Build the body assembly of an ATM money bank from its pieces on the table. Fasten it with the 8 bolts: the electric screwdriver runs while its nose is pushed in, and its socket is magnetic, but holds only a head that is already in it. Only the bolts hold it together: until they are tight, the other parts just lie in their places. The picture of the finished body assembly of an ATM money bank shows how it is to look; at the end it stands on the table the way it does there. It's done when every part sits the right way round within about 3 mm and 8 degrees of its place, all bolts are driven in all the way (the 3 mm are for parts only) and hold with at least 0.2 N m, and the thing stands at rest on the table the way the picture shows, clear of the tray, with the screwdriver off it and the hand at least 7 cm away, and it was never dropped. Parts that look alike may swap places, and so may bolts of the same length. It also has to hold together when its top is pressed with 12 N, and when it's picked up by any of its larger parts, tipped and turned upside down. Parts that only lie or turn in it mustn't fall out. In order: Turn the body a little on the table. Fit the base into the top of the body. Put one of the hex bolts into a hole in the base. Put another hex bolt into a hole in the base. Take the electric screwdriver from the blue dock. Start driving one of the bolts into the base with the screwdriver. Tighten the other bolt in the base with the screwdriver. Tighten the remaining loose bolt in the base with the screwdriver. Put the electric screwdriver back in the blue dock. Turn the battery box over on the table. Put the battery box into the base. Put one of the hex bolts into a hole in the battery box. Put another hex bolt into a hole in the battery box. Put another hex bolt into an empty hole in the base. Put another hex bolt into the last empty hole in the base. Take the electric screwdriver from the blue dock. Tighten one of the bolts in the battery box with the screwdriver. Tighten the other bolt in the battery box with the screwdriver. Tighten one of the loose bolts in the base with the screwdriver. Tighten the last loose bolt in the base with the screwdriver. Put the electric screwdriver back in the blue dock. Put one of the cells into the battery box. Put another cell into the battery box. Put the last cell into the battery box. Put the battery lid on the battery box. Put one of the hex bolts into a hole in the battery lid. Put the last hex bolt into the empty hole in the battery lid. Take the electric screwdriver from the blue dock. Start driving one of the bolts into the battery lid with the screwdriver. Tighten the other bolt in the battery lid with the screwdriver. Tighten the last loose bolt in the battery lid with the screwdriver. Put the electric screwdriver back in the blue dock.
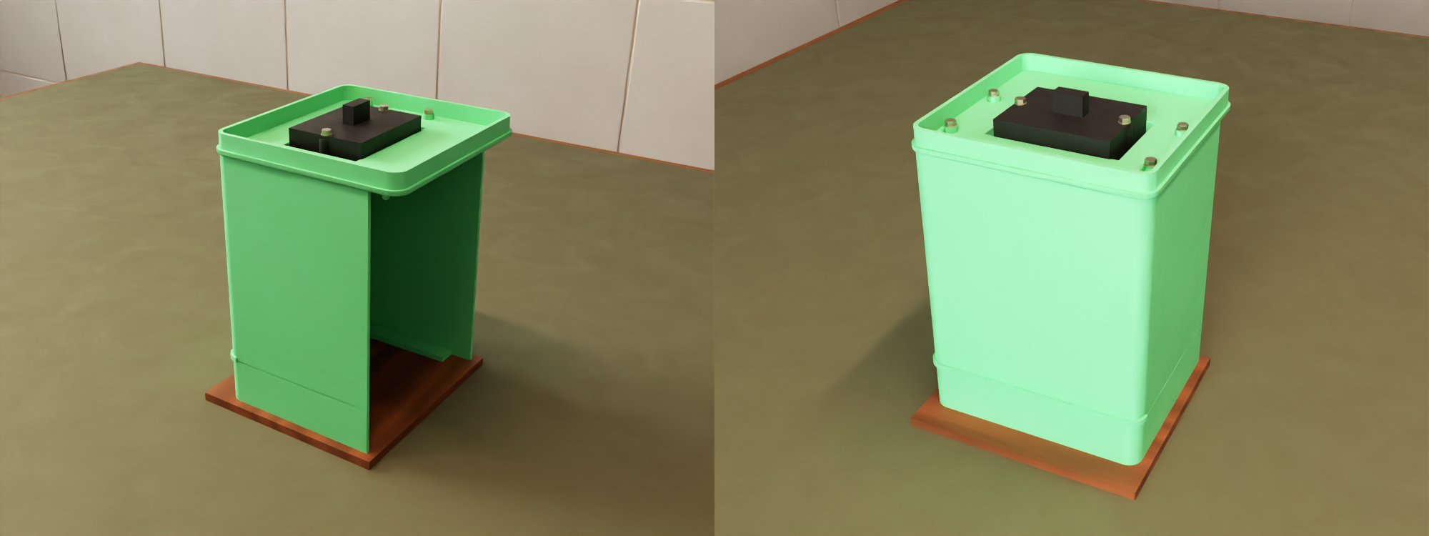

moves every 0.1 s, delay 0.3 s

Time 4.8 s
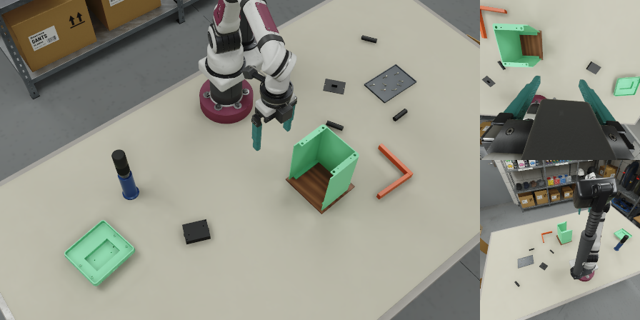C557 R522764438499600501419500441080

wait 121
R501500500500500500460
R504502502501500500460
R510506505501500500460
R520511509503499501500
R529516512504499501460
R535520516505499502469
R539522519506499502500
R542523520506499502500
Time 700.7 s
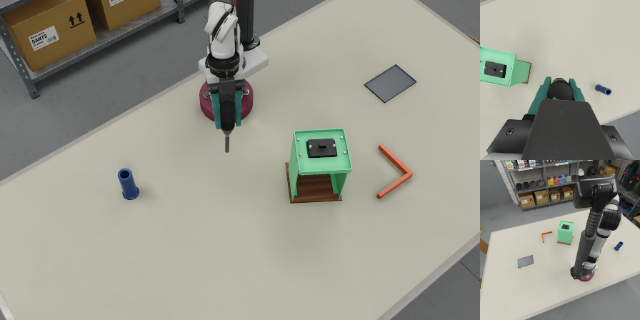C557 R503759444505595469402499480035

R558496507499491499500
R557500509499491498500
R555503511499491498500
R553505512499492498500
R538508509499494498500
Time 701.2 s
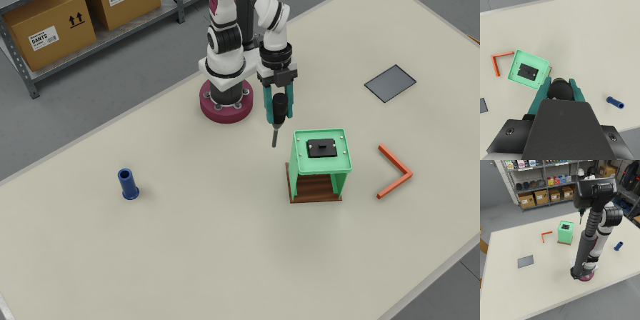C557 R530755446510595470406499466035

R520511505
R507508502500498499500
R502503501
hold
hold
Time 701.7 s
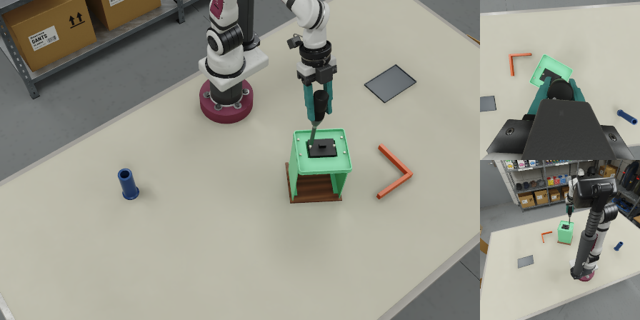C557 R551760451515594469410500456035

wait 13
R500500501
R499503503
R498506504
R498508504
R498508503
R499506502
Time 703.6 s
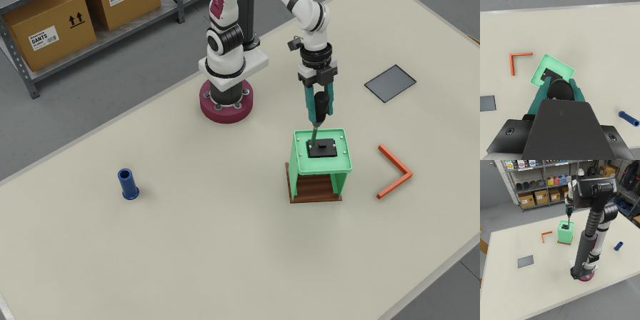C557 R551761451515594470410500455035

R500503501
hold
hold
hold
hold
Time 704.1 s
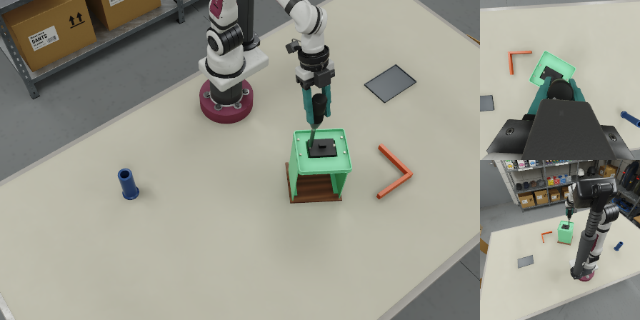C557 R551764452515594469410500455035

hold
hold
hold
hold
hold
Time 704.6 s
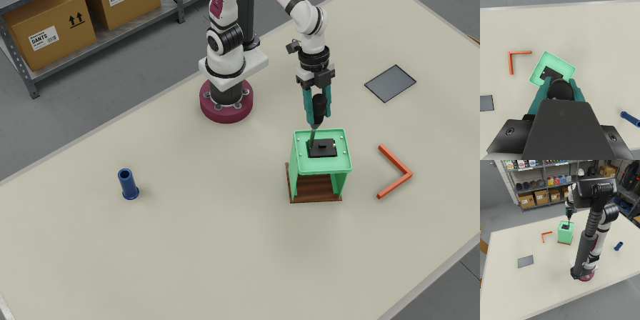C557 R551764452515594469410500455035

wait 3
R500502500
R500505500
R500507500
R500507501
R500507501
hold
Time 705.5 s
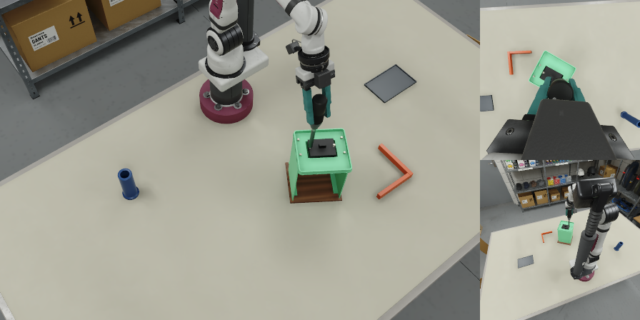C557 R551765452515594469411500455035

hold
hold
hold
hold
hold
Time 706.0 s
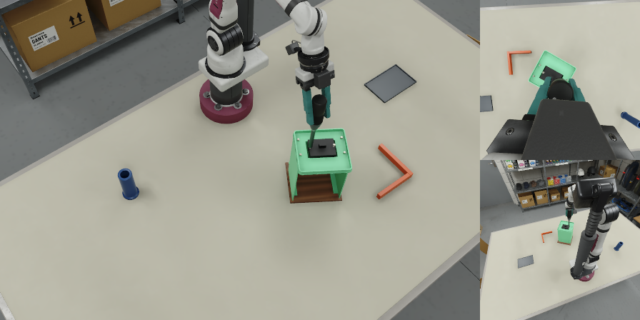C557 R551766453516594469411500455035

R500506500
hold
hold
hold
hold
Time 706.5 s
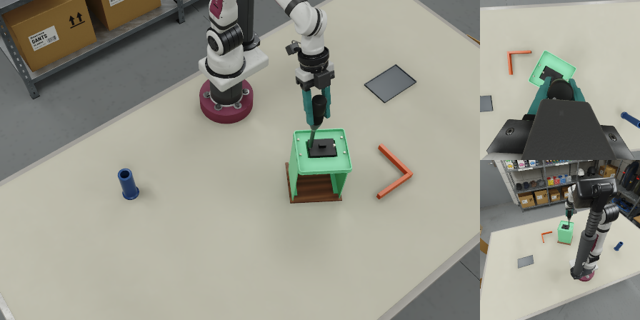C557 R551766453516594469411500455035

hold
hold
hold
hold
hold
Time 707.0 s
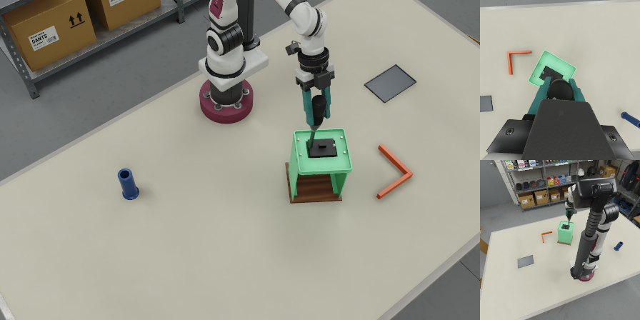C557 R551766453516594469411500455035

hold
hold
hold
hold
hold
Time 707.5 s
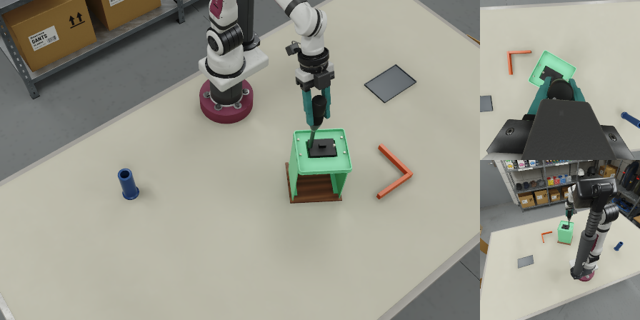C557 R551766453516594469411500455035

R500502500
R500498500
R501497500
hold
hold
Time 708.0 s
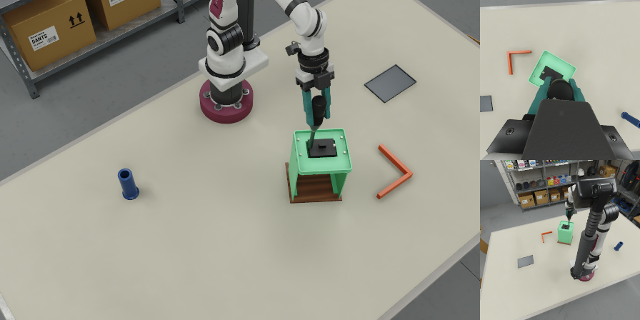C557 R551766453516594469411500455035

hold
hold
hold
hold
hold
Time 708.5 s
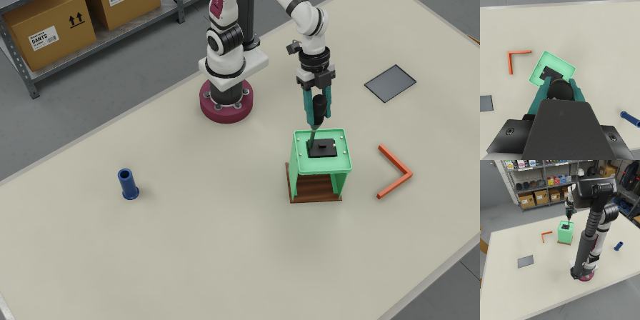C557 R551765453515594469411500455035

hold
hold
hold
hold
hold
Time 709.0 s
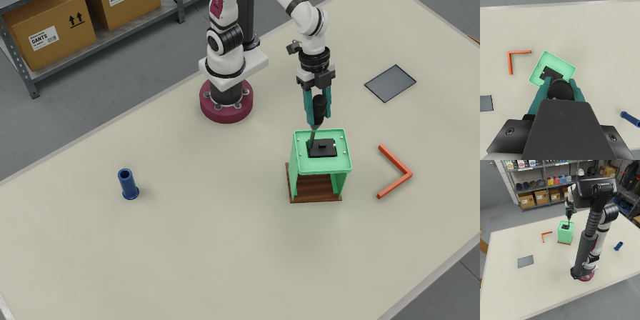C557 R551765453515594469410500455035

hold
hold
hold
hold
hold
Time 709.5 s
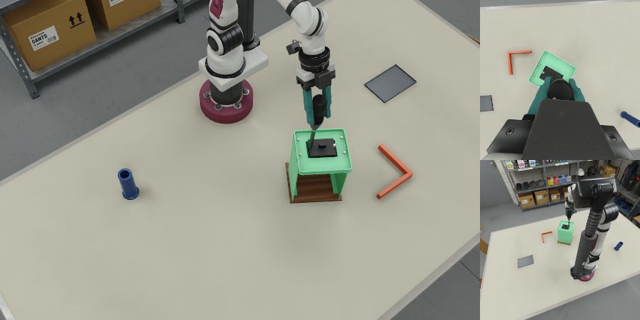C557 R551765453515594469410500455035

R501502501501500500500
R503503501501500502500
R506503501500500504500
R507502501500500505500
R508502501500500505500
R508503501500500505500
R509503501501500506500
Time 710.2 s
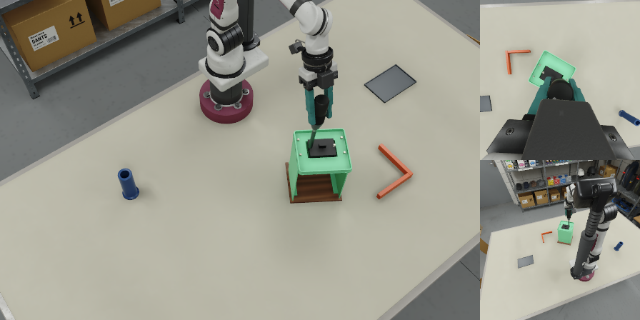C557 R553765453510594469410495456035

R509503500501500506500
R509503501500500506500
R508503501500500505500
R508504501500500505500
R509504501501499506500
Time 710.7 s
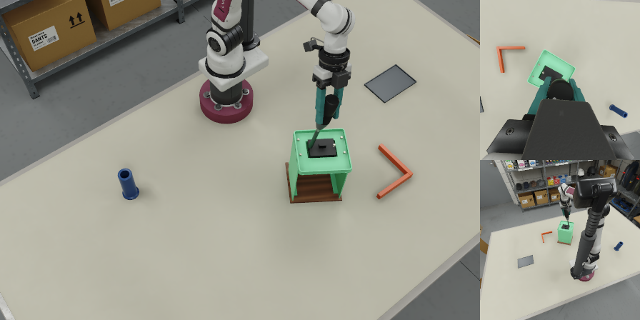C557 R557766453498595469412484456035

R510504501501499506500
R509505501500500506500
R509504501500500505500
R508504500500500504500
R508504500501500504500
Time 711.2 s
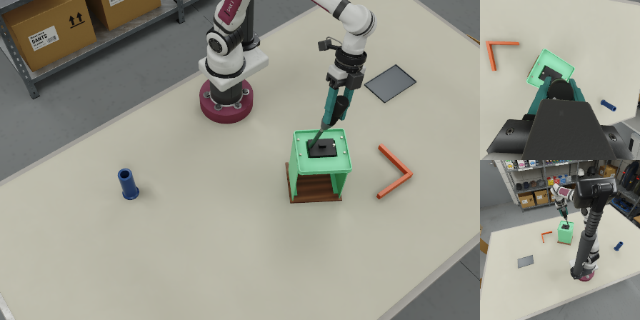C557 R561767453485594468415471456035

R507503500501500503500
R506502501500500501500
R506497501
R507490501
R505483499501499494500
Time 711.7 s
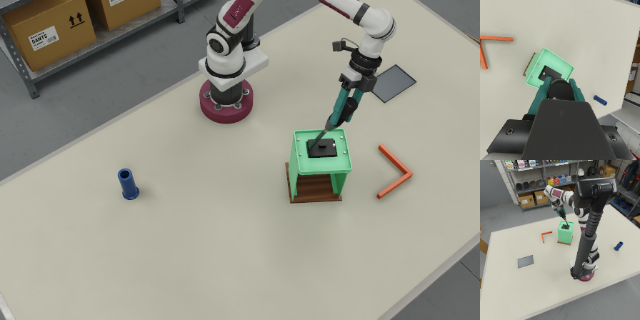C557 R565768453475591468419462456035

R504479498502498486500
R503479497502499478500
R501484496501501473500
R499492497500501477500
R499501499500501486500
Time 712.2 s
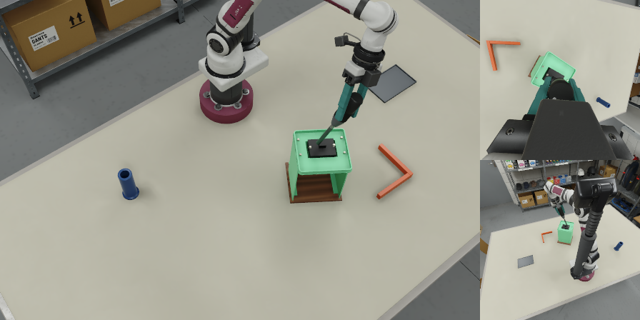C557 R567761453489595469415475454035

R500505500500501494500
hold
hold
hold
hold
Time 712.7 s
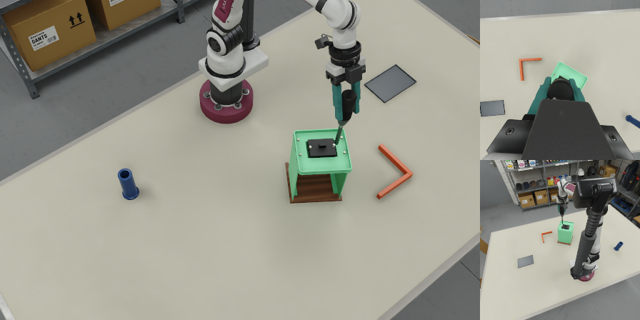C557 R567760452516594469410501456035

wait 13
R498503503
R497507506
R497508505
R498507503
R500505501
R501503499
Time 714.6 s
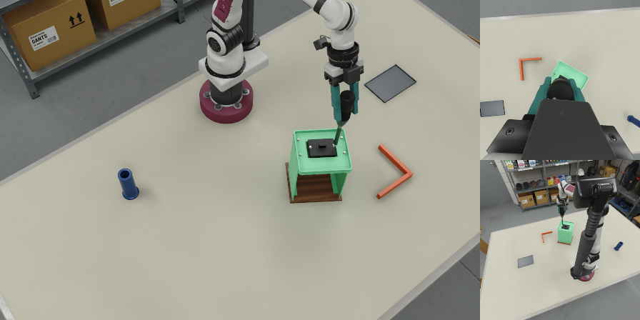C557 R567763453516594469410501456035

R500503498
hold
hold
hold
hold
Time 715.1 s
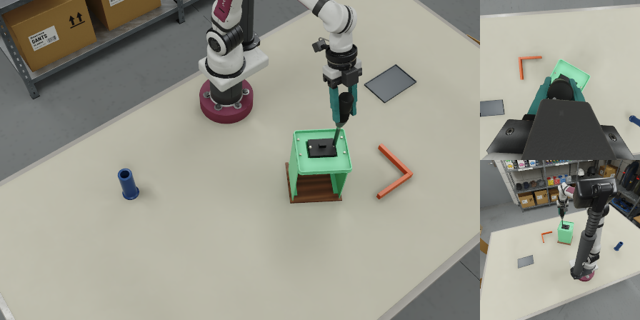C557 R566764453516594470410501456035

hold
hold
hold
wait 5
R499502499
hold
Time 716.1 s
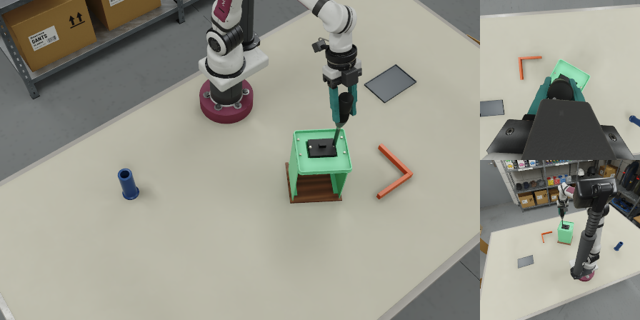C557 R566764453516594470410501456035

R499501499
hold
hold
R500501499500500501500
hold
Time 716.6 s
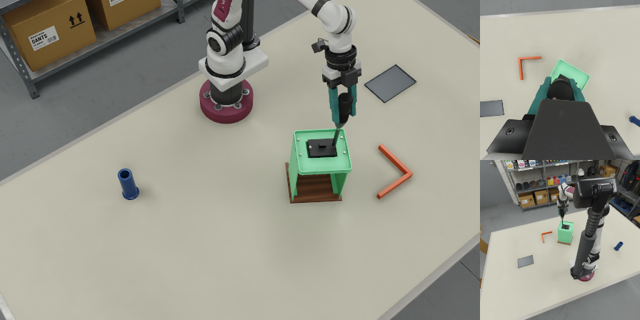C557 R566764453516594470410501456035

hold
hold
hold
hold
hold
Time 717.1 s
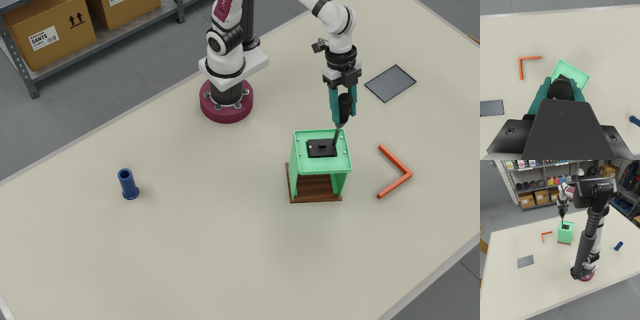C557 R566764453516594470410501456035

hold
hold
hold
hold
R499502500
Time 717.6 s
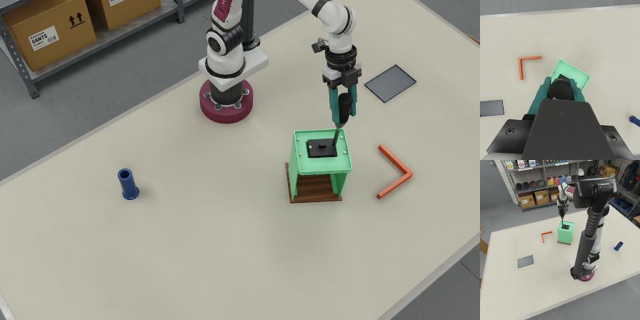C557 R566764453516594470410501456035

R499504500
R500505500
hold
R500504499
R499505499
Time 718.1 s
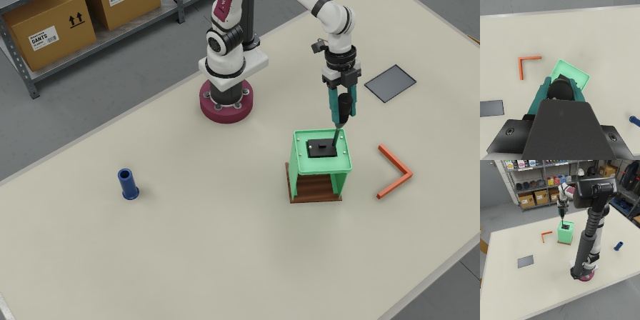C557 R566765453516594470410501456035

hold
R499505500
hold
R500506500
hold
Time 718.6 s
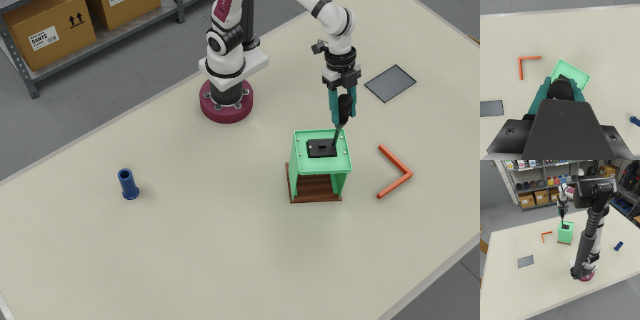C557 R566765453516594470410501456035

hold
R499506499
hold
R500507499
hold
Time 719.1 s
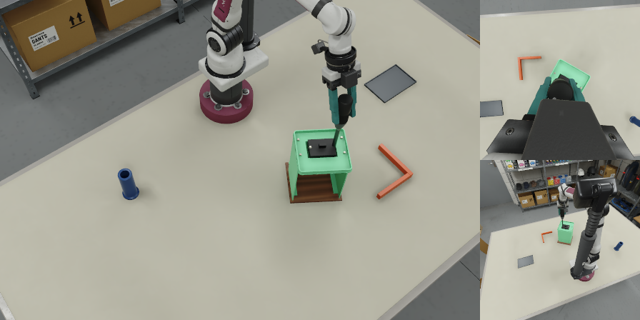C557 R566766453516594470410501456035

hold
R499506500
hold
hold
R500506499
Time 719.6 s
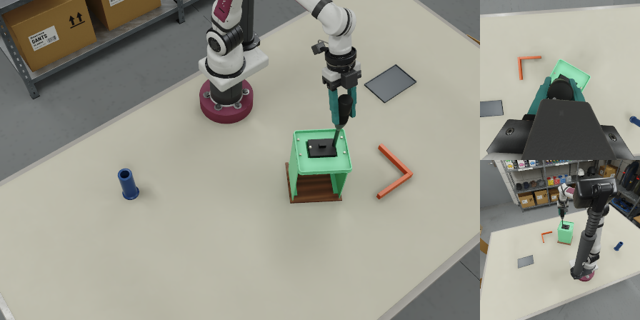C557 R566766453516594470410501456035

hold
hold
hold
hold
R499506500
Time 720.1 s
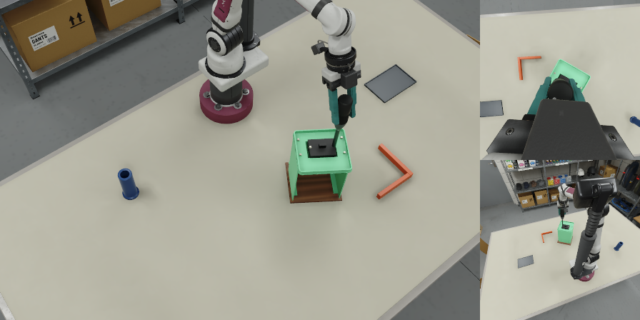C557 R566766453516594470410501456035

hold
R500506499
R500506499
hold
hold
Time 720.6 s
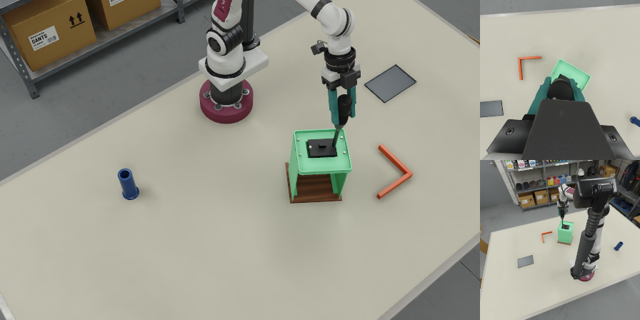C557 R566766453516594470410501456035

hold
R500506499
hold
hold
R499506500
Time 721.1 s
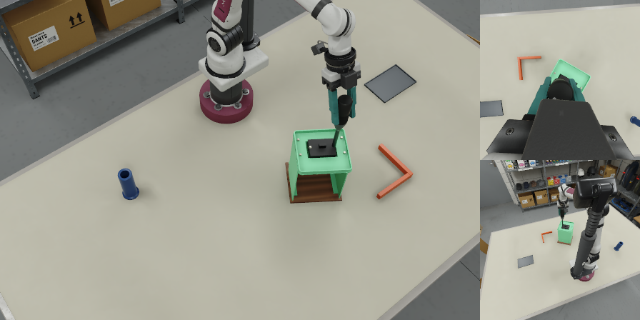C557 R566766453516594470410501456035

hold
R500507499
R500506499
hold
hold
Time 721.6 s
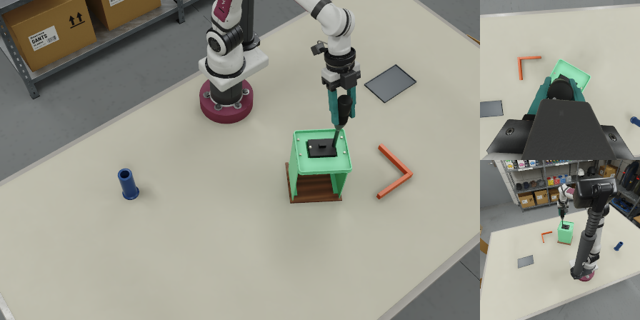C557 R566766453516594470410501456035

hold
R500507499
hold
hold
R499506500
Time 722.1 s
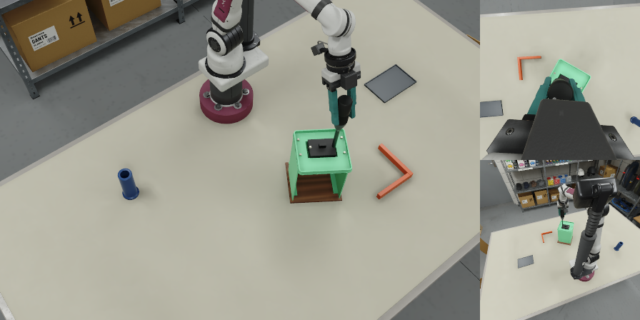C557 R566766453516594470410501456035

hold
hold
hold
R500507499
hold
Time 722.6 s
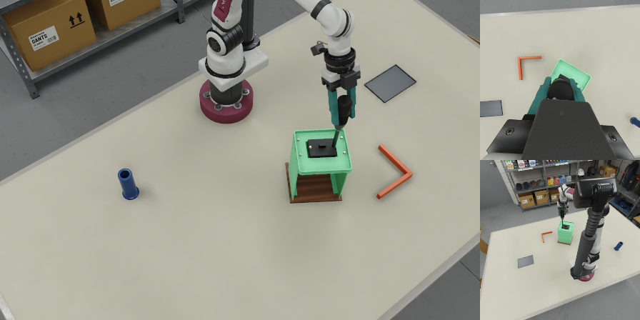C557 R566767453517594470411501455035

hold
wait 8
R499504500
R499502500
R499500499500500500500
R498499499
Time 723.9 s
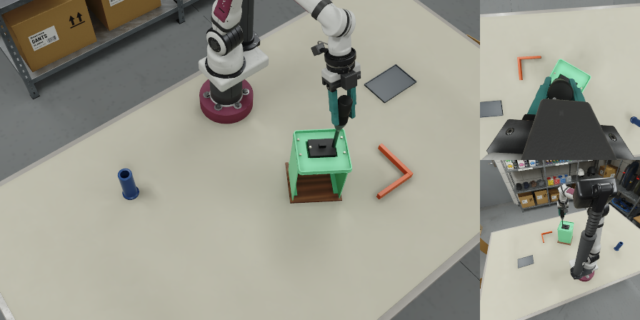C557 R566767453516594470410501456035

R496500499500500498500
R494501499500500496500
R493501499500501496500
R492500499500501496500
R492501499500500495500
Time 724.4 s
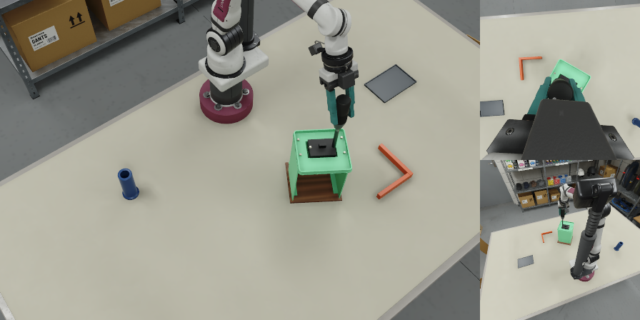C557 R565766453520593470411504455035

R491502499501500495500
R492502500500500495500
R491502500500500495500
R491502500501500495500
R491502499501500495500
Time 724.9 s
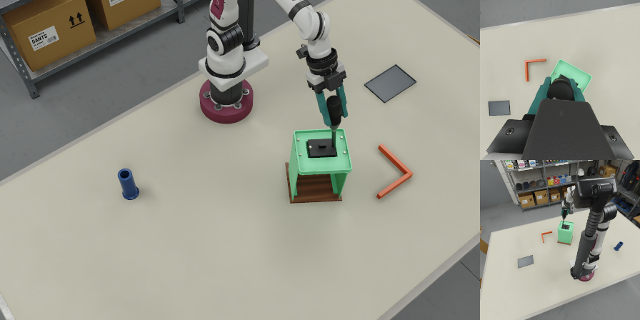C557 R561766453532590471412517455035

R491503500501500496500
R491503500501500495500
R491503500501501496500
R492503499501501496500
R492504499501500496500
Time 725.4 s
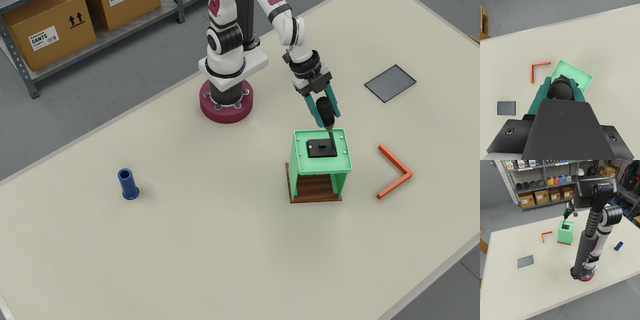C557 R557767453544585471415528455035

R492504499500500496500
R494503500500500498500
R495501499500500499500
R495499499
R494494500
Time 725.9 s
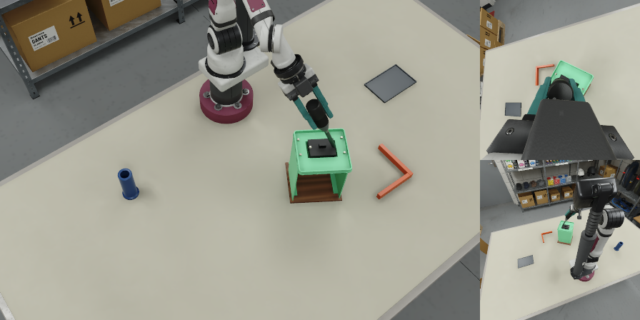C557 R553768452553580472419538456035

R494484500500500503500
R494478500501499505500
R498481499502496513500
R503487498502496521500
R505490497499499524500
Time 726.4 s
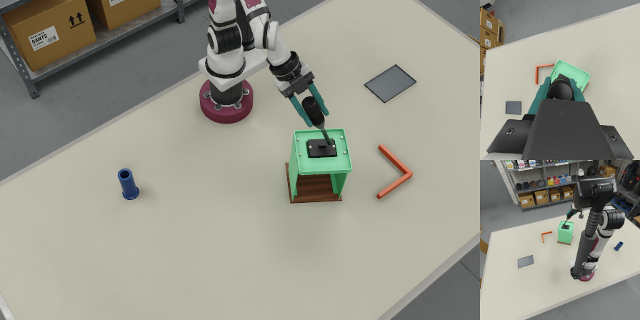C557 R550764452551582472418536456035

R505492496495502521500
R504499496495503513500
R502505498497502506500
R501505500
hold
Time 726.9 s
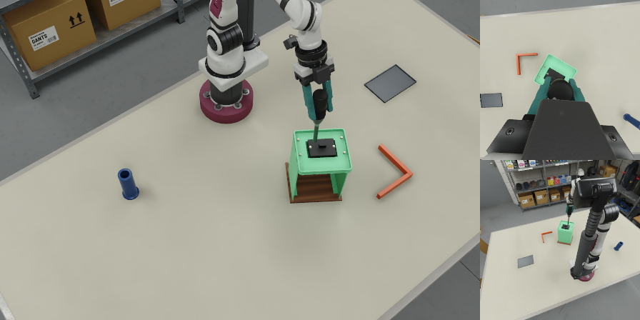C557 R552758451518594471411503455035

R500499501500500500500
hold
R500499500
hold
hold
hold
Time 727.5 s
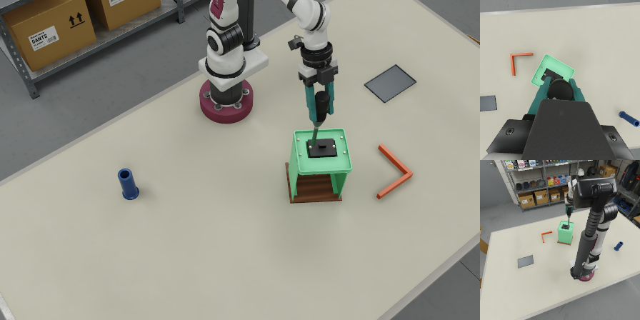C557 R552760451516594470410501455035

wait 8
R499502501
R497506502
R496509503
R497510503
R498509502
R499506502
R499503501
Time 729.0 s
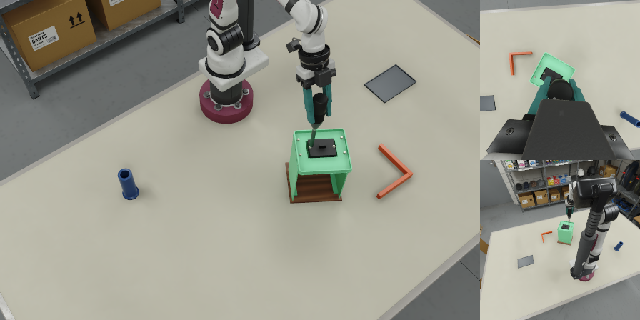C557 R551764452516594470410501455035

hold
hold
hold
hold
hold
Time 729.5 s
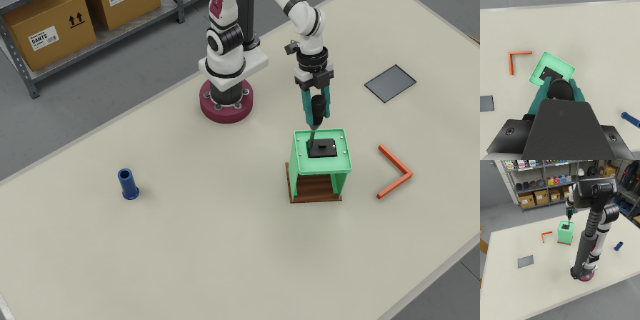C557 R551765452516594469411501455035

hold
hold
hold
hold
hold
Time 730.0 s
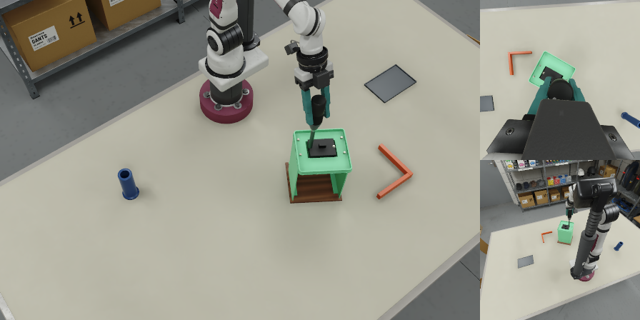C557 R551765452516594469411501455035

hold
hold
R500502501
R501502502
hold
